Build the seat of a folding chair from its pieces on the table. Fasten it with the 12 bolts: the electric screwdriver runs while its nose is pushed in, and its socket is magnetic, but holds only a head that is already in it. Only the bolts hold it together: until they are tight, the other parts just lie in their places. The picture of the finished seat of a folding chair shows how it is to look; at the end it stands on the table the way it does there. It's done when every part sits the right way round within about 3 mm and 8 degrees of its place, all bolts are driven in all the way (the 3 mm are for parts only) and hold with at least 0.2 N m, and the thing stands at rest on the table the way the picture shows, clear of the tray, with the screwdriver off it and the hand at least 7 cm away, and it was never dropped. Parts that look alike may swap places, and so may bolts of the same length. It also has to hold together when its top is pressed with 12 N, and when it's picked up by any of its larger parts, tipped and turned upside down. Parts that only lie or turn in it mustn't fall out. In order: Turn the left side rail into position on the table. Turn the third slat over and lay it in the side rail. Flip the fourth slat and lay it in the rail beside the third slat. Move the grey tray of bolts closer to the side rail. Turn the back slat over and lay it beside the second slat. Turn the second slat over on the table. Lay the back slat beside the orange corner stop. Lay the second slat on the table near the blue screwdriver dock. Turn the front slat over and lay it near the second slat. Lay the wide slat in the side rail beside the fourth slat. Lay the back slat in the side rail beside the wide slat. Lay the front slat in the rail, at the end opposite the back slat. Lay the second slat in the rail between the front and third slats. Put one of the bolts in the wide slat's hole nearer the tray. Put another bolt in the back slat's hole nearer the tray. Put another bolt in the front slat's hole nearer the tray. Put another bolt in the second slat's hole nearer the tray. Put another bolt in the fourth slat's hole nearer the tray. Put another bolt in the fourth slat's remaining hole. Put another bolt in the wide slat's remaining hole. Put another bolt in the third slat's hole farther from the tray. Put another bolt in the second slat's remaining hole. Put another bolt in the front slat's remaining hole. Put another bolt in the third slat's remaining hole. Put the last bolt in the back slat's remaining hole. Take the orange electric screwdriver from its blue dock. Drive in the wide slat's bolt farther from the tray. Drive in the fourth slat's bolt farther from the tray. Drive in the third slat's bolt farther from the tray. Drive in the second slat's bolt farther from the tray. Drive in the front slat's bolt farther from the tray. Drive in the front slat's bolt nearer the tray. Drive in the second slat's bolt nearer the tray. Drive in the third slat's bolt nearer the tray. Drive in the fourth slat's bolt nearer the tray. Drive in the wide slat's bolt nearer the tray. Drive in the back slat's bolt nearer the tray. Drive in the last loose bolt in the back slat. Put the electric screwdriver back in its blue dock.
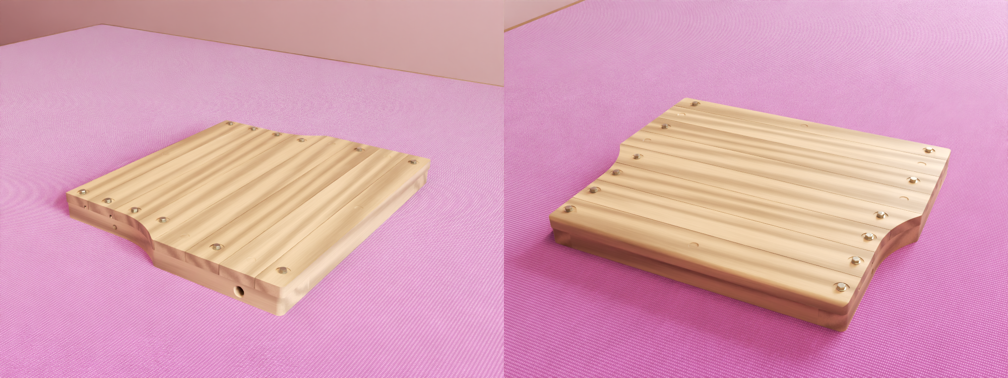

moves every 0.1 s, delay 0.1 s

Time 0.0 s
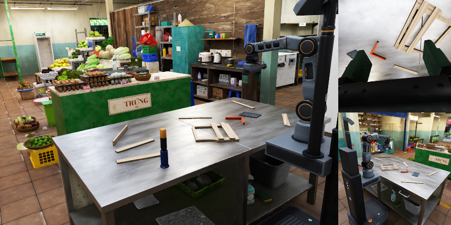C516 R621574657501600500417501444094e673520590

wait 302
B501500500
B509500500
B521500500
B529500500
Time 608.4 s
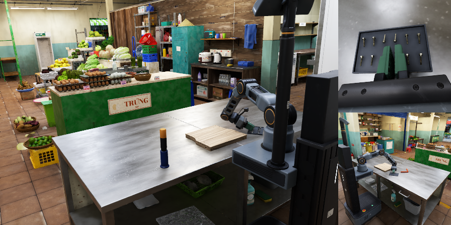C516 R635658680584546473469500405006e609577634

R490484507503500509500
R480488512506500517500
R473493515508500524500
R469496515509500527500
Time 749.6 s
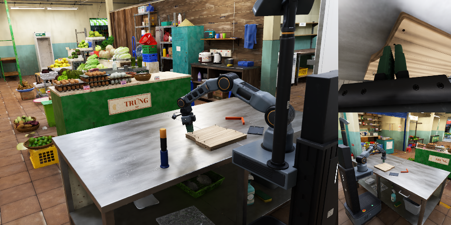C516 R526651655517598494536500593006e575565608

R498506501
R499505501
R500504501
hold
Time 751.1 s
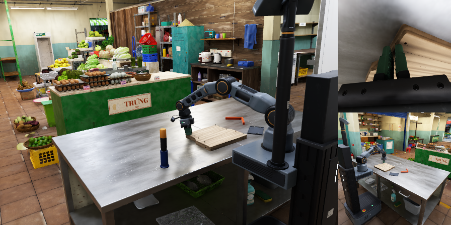C516 R525655656517598494536500593012e574569609

hold
hold
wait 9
R500498500500500500512
R503489501
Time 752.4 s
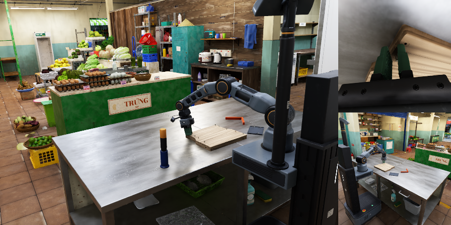C516 R525655656517598494536500593014e574569609

R508479501501500502500
R523477502503500507500
R538482503504500511500
R548488503505501513500
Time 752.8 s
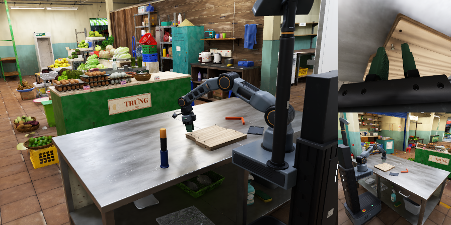C516 R529648656513599496536500593026e578560608

R550493503506501514500
R551496503506500514500
R551497502506500514500
R549498503506500514500
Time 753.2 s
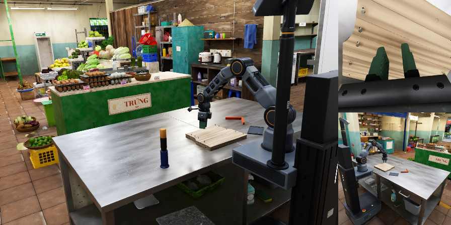C516 R550645658491600503536500593026e595542605

R546499503506500513500
R541501503505500511500
R536501502504500509500
R533501502504500509500
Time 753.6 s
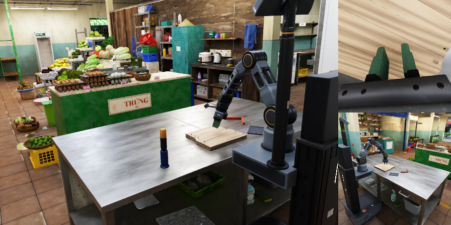C516 R570644660471595511536500593026e609534603

R532500502504500509500
R535499502504499510500
R537499502504499510500
R541499501505500512500
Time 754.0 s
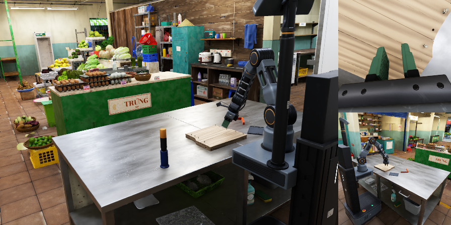C516 R584644661458589516536500593026e618532603

R545500501506500513500
R549500502506500514500
R550500503506500514500
R550503503507500514500
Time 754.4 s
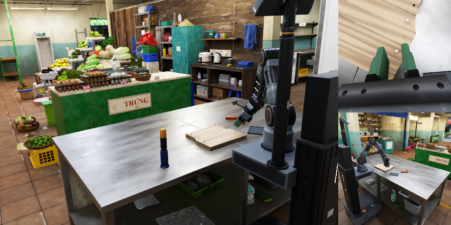C516 R604644662441578523537500593026e631533606

R551505504507500514500
R552505504506500514500
R550505503506500514500
R544510502505500512500
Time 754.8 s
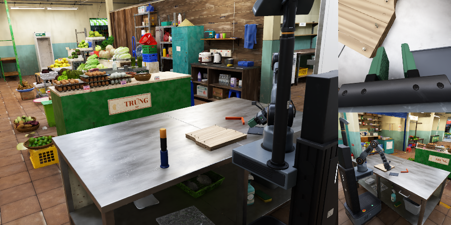C516 R626645664426561529537500593026e648541611

R535515501504500510500
R520517501502500506500
R508516501501500502500
R502509501
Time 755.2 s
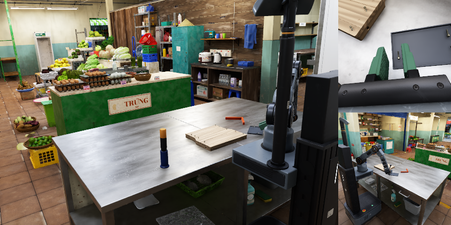C516 R641651665418547532536500593026e662552615

R500503500
hold
hold
hold
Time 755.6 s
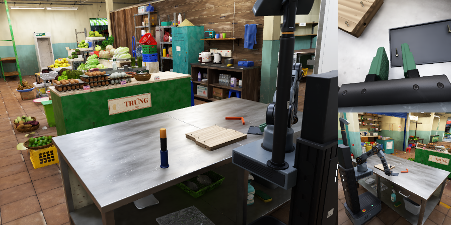C516 R642653665418547533537500593026e663554616

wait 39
R500500500500500500486
R497501501500497500500
R492503503500494500500
R489506504500492500500
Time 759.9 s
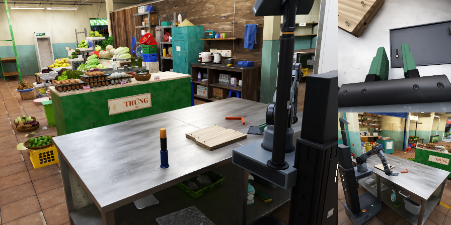C516 R641654665417547530534500594026e663554617

R490508504500491500500
R493508503500494500500
R498507501500497500500
R500504500
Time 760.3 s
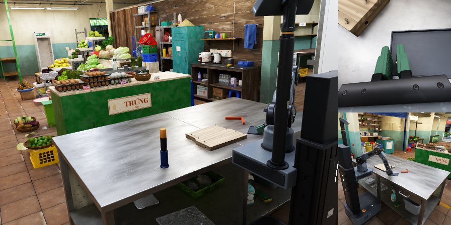C516 R637657666414547521524500597012e661558621

hold
R500501500500500500497
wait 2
R500500501500501499506
R501500503500501499500
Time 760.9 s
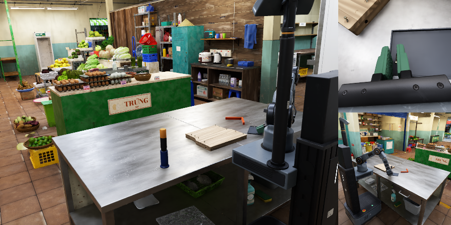C516 R637657666414546520523500597009e662559621

R501500504500500500514
R501501503
R500502501500500500492
R500503500
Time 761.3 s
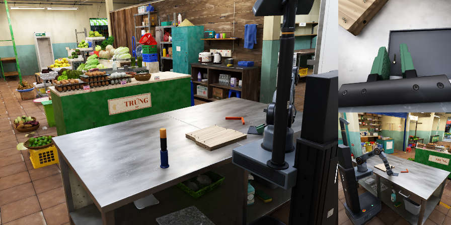C516 R638657667414547521524500597022e662560621

R500504500
R500504503501501499483
hold
hold
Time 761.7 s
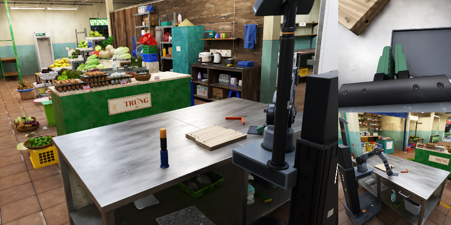C516 R637658666414546520523501597006e662560622

hold
hold
hold
hold
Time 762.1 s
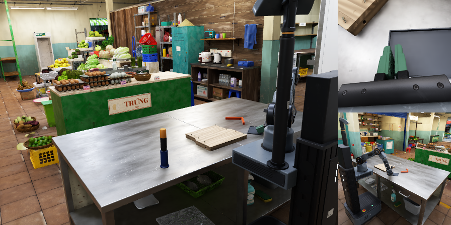C516 R638658667414546521524500597006e662560622

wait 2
R499500500
R497489500
R490478500499500497500
R476473499498500492500
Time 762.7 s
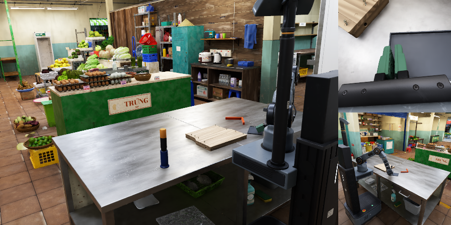C516 R637655667415547521524500597006e661558621

R462477499497501489500
R454485499496502487500
R451492499495502485500
R450494498495501485500
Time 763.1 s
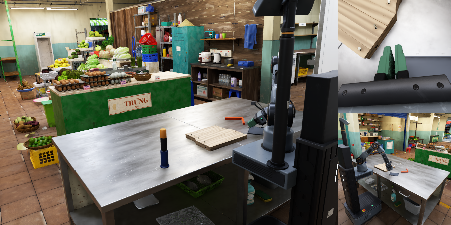C516 R620646667425563520526500597006e647544615

R449494498495501485500
R449495498495502485500
R450495498496502485500
R452495498496502486500
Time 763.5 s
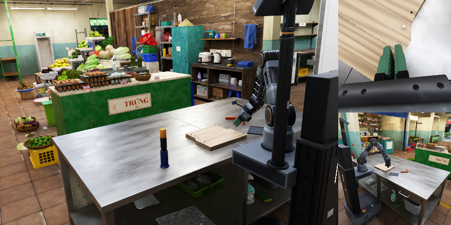C516 R598644665442580517528500596006e630536609

R455496499496501487500
R459498499496501488500
R463499499496502489500
R465499499496502490500
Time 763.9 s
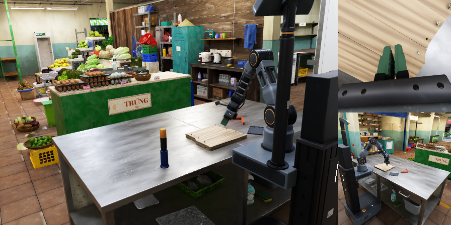C516 R579643664459590513530499595006e617534605

R465498500496502490500
R465498499496502490500
R462499499495502489500
R456500499494502487500
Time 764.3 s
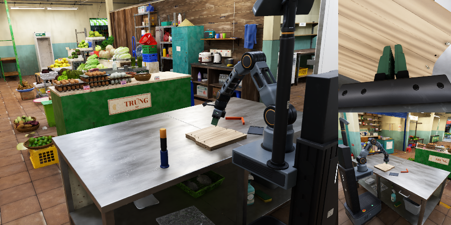C516 R564642664475596509532500595006e607536604

R453501499494502486500
R452502498495502486500
R452502498495502486500
R451501498494502486500
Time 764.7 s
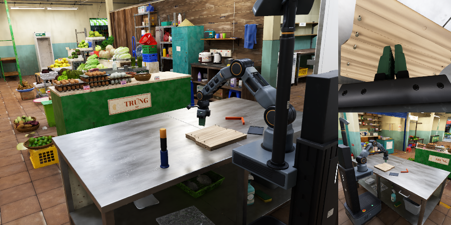C516 R543643663496600502535500594006e593545607

R454503499494502487500
R461510500495501489500
R472515501497501492500
R486517501
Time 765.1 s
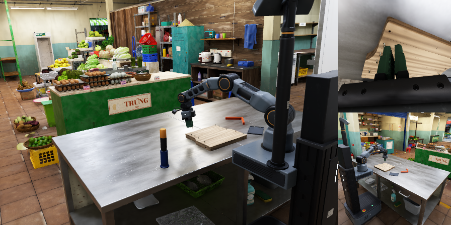C516 R525645662515599494537500593006e577565610

R495513500499500499500
R499506500
hold
hold
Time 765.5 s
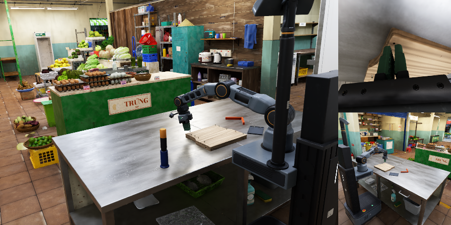C516 R523650662518598493538500593006e574574611

hold
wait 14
R500501501
R497504502
R493508503
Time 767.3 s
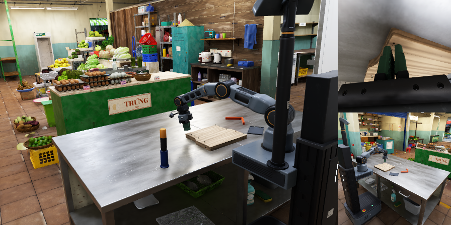C516 R523650662517598493538500593006e574574612

R492509502
R495508501
R498506501
R499504501
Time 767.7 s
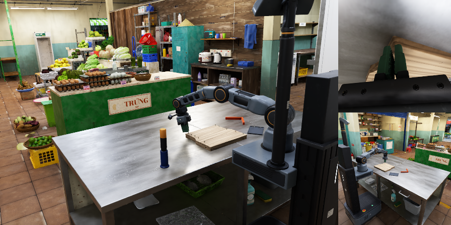C516 R520653663518598493538500593006e572580612

R500504500
hold
hold
hold
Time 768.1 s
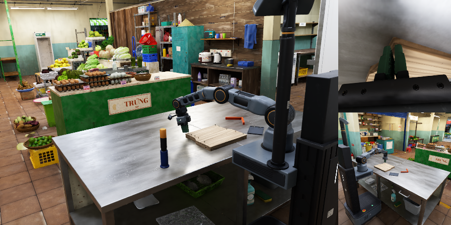C516 R520654663518598493538500593006e572581612

hold
hold
R499502500
R499500500
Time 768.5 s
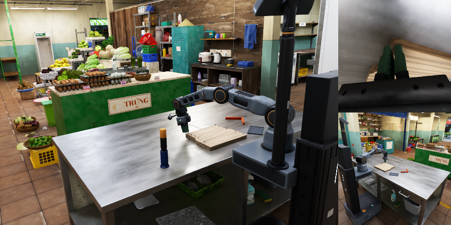C516 R520654663518598493538500593006e572581612

R499501500
R500502500
R500503500
R500504500
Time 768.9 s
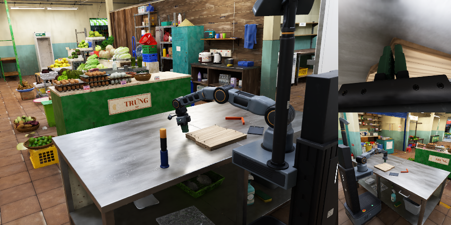C516 R520653663518598493538500593006e572581612

hold
hold
hold
hold
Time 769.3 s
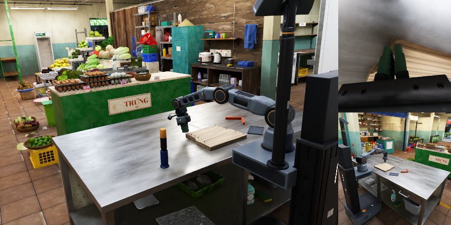C516 R520654663518598493538500593006e572581612

hold
hold
hold
R500503500
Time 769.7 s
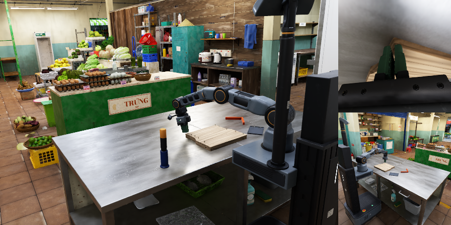C516 R520654663518598493538500593006e572581612

hold
R499502500
R500502501
R501502501
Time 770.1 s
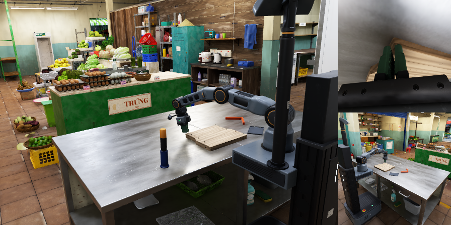C516 R520654663518598493538500593006e572581612

R501502500
hold
R502502499
R501502499
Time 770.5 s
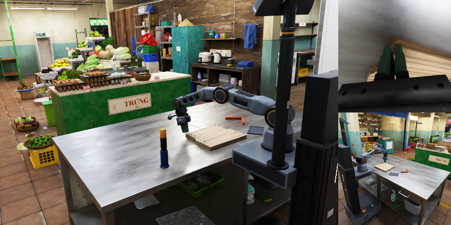C516 R520653663517598493538500593006e572581612

R500502499
R499502499
R498502499
R498501500
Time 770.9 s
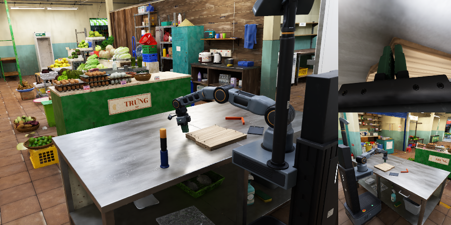C516 R520653663518598493538499593006e572581612

R498501501
R498502501
R500502502
hold
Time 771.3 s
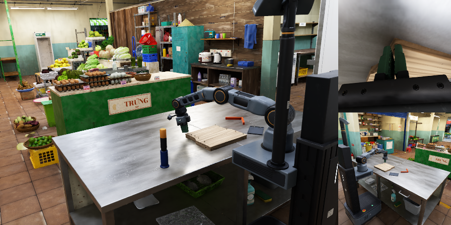C516 R519654663518598493538500593006e571582612

R501501503
R502501503
hold
R503502501
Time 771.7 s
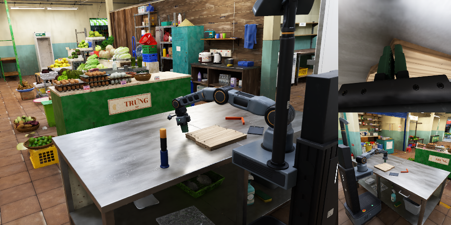C516 R519653663518598493538500593006e572582613

R504502500
hold
R502502499
R503502498
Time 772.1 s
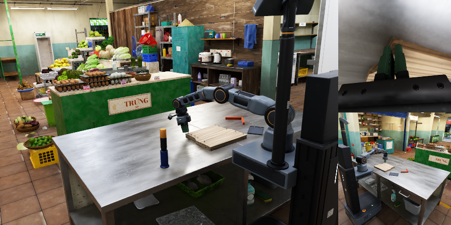C516 R520653663517598493538500593006e572581612

hold
R502502499
R501501499
R500502498
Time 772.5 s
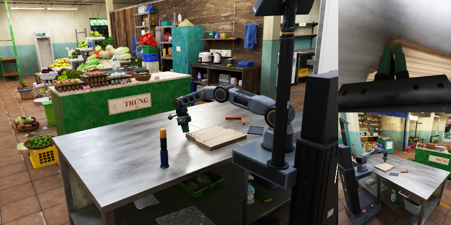C516 R520653663517598493538500593006e572579612

hold
R499502498
R498502498500500500500
R497502498
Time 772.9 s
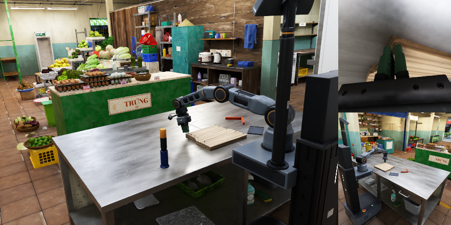C516 R520654663518598493538499593006e572579612

R496502499
R497501500
R497501501
R498501502
